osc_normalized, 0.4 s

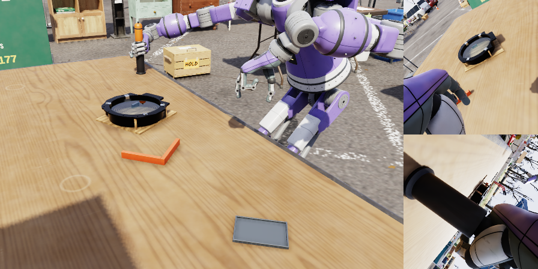R 551 -535 111, 99 9 -14, -11 98 -16, 0, tips 35 59 107, 20 36 75, 5 35 75, -9 31 70. L 498 333 176, 0 0 -100, -65 76 0, 47, tips 15 -4 123, 15 -89 124, 6 -44 74, -10 -40 66. Base. Camera 1114 1067 531, -46 -76 -45, -86 51 2

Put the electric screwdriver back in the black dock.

[0.003, 0.001, -0.004, 0.000, 0.000, 0.000, -0.93, -0.098, -0.370, 0.060, 0.008, 0.412, 0.227, -0.006, 0.368, 0.296, -0.016, 0.444, 0.360, 0.000, 0.000, 0.000, 0.000, 0.000, 0.000, 0.01, 0.000, 0.000, 0.000, 0.000, 0.000, 0.000, 0.000, 0.000, 0.000, 0.000, 0.000, 0.000, 0.000, 0.000, 0.000]
